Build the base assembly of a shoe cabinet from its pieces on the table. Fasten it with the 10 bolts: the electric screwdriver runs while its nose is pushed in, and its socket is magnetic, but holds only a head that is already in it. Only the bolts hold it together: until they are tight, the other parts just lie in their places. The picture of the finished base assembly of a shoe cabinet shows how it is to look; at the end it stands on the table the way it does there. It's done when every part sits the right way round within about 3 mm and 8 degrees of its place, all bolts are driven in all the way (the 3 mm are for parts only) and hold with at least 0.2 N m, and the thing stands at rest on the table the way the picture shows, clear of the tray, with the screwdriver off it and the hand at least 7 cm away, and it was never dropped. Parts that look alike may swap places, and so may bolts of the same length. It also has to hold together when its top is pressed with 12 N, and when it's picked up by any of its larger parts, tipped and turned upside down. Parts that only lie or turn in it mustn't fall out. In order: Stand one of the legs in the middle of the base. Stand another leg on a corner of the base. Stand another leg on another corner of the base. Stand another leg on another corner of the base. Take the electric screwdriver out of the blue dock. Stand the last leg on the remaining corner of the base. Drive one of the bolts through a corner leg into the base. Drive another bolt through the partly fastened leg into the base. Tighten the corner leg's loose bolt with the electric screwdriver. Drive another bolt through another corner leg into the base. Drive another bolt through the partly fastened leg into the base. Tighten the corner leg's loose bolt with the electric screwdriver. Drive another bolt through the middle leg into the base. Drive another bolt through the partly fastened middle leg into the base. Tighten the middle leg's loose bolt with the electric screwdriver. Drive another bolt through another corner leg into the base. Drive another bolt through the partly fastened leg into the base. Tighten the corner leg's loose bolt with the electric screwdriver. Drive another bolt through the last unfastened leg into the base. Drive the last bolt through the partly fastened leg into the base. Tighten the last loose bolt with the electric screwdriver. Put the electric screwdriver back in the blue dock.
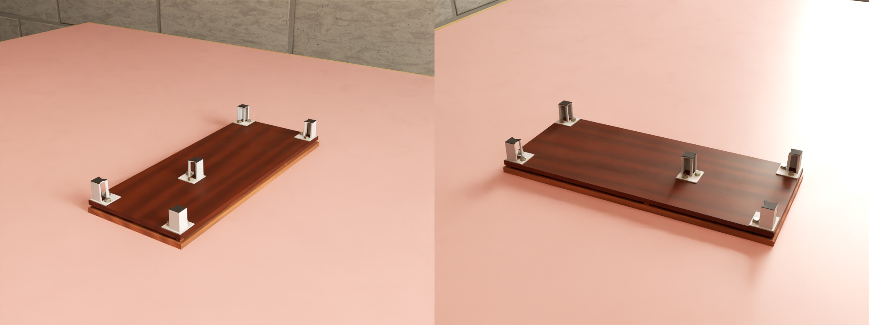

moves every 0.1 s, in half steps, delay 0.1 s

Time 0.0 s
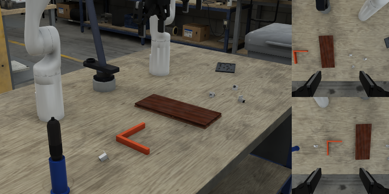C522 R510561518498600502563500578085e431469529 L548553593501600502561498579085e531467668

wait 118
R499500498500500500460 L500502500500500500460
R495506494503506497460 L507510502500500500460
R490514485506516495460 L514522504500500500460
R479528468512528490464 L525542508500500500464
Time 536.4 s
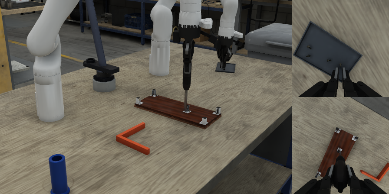C522 R541599552503600500480500402028e471481543 L605637686499600497534498406008e577483687

hold
hold
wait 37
L499502498
L499506498
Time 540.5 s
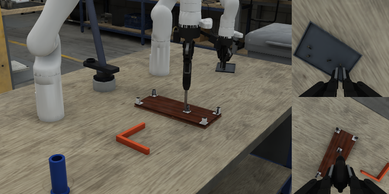C522 R541599552503600500480500402028e471481543 L605637686499600497534498406008e577483686

L497510500
L499510498
L499510498
L500508500
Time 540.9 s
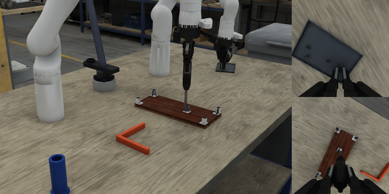C522 R541599552503600500480500402028e471481543 L604639686499600497534498406008e579484686

L500508500500500500492
hold
hold
hold
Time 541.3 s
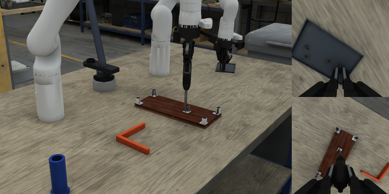C522 R541599552503600500480500402028e471481543 L604640686500600497534498406002e580484686

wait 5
L500502500
L500496500
L500490500
L500484500
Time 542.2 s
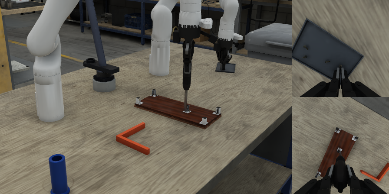C522 R541599552503600500480500402028e471481543 L604639686499600497534498406002e579484686

L500486500
hold
hold
hold
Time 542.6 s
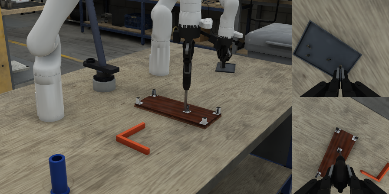C522 R541599552503600500480500402028e471481543 L604637686499600497534498406002e577482685

hold
Le503500487
hold
hold
hold
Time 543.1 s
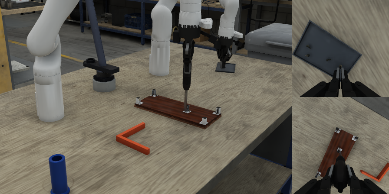C522 R541599552503600500480500402028e471481543 L604637686499600497534498406002e577482684

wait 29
L500498500
L497494497498502501500
L494486489497506503500
L486480473495516504500
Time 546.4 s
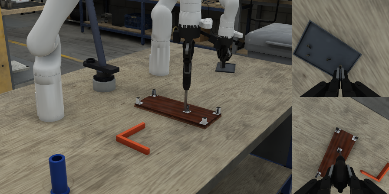C522 R541599552503600500480500402028e471481543 L604636685499600497533497406002e576482684

L476476455491528505500
L463478435483540508500
L453480420479548509500
L450482409476554509500
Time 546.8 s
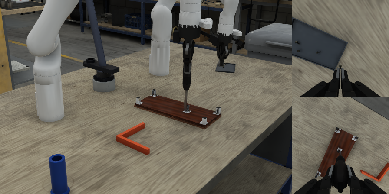C522 R541599552503600500480500402028e471481543 L597631674493599489510490401002e571479686

L447484406472556507500
L445484403469556507500
L442486400468556505500
L444488402467556501500
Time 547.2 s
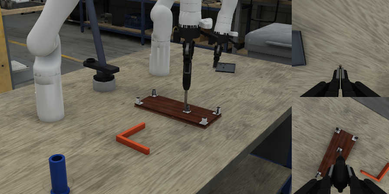C522 R541599552503600500480500402028e471481543 L585627654481595477471472408002e571479690

L444490402464554501500
L444492402463552499500
L442492403462552497500
L444494402459550494500
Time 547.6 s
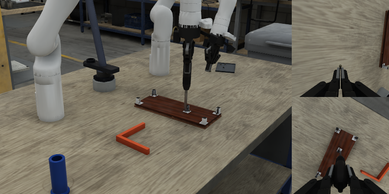C522 R541599552503600500480500402028e471481543 L572625633470589465439454436002e579485695

L446496402458548493500
L445496403457548491500
L445498403457546488500
L444500402456544487500
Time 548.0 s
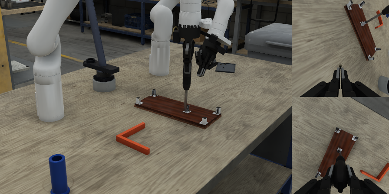C522 R541599552503600500480500402028e471481543 L560623614460579453419445477002e595499699

L444502402455542485500
L444504402453540484500
L444504402452540482500
L444506402451538481500
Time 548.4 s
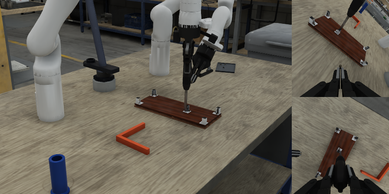C522 R541599552503600499480500402028e471481543 L548624594452567444413455521002e613521692

L448508403451534481500
L449510408451530481500
L452514415456528481500
R500498500 L458520429465520485500
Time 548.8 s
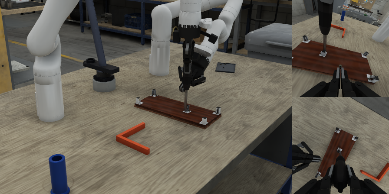C522 R541599552503600500480500402028e471481543 L536626576445554436418481554002e624546677

L467526447474514490500
L479528468485508494500
L488526482
L497518490499500498500
